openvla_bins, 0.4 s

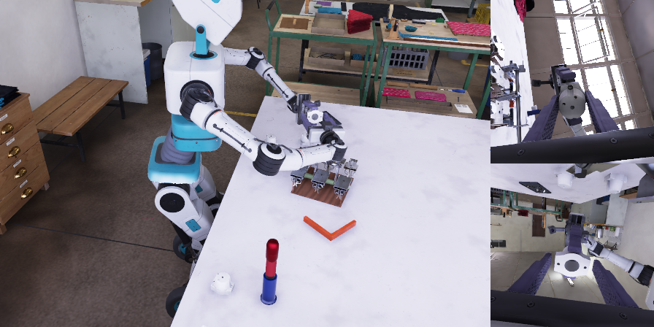R 274 -185 1755, -17 -54 82, -98 3 -18, 83. L 272 -190 1767, 18 31 -93, 3 -95 -31, 52. Base. Camera 1041, 2 -83 -55

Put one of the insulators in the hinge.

128 127 128 129 128 128 64 128 128 128 128 128 128 85 128 128 128
